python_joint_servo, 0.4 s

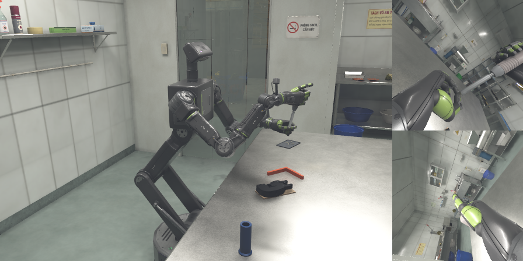R joints 50 12 -24 101 43 -45 109, 601 9 457, 21 94 26, 96 -15 -23, 0, tips 65 95 80, 22 55 84, 5 52 82, -12 50 80, -30 55 81. L joints 24 17 -34 109 11 -31 108, 556 -13 247, 36 -93 -2, -93 -36 4, 0, tips 17 -41 106, 19 -54 108, 6 -45 62, -10 -43 56, -22 -42 51. Torso joints 396. Base. Camera 695 -1679 749, -35 89 -30, 93 36 -2
right.servo_j([0.878, 0.217, -0.425, 1.761, 0.744, -0.780, 1.906])
right.gripper.move(0.000)
right.move_thumb(0.065, 0.095, 0.080)
right.move_index(0.022, 0.055, 0.084)
right.move_middle(0.005, 0.052, 0.082)
right.move_ring(-0.012, 0.050, 0.080)
right.move_little(-0.030, 0.055, 0.081)
left.servo_j([0.422, 0.301, -0.585, 1.897, 0.197, -0.544, 1.892])
left.gripper.move(0.000)
left.move_thumb(0.017, -0.041, 0.106)
left.move_index(0.019, -0.054, 0.108)
left.move_middle(0.006, -0.045, 0.062)
left.move_ring(-0.010, -0.043, 0.056)
left.move_little(-0.022, -0.042, 0.051)
torso.move(0.396)
base.move(0.000, 0.000, 0.000)

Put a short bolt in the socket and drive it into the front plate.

right.servo_j([0.869, 0.211, -0.424, 1.762, 0.736, -0.776, 1.913])
right.move_thumb(0.064, 0.095, 0.080)
right.move_index(0.022, 0.054, 0.083)
right.move_middle(0.005, 0.052, 0.081)
left.servo_j([0.578, 0.480, -0.742, 1.827, 0.482, -0.388, 1.899])
left.move_thumb(0.019, -0.053, 0.099)
left.move_index(0.022, -0.041, 0.098)
left.move_middle(0.006, -0.045, 0.063)
left.move_ring(-0.010, -0.042, 0.056)
left.move_little(-0.021, -0.042, 0.051)
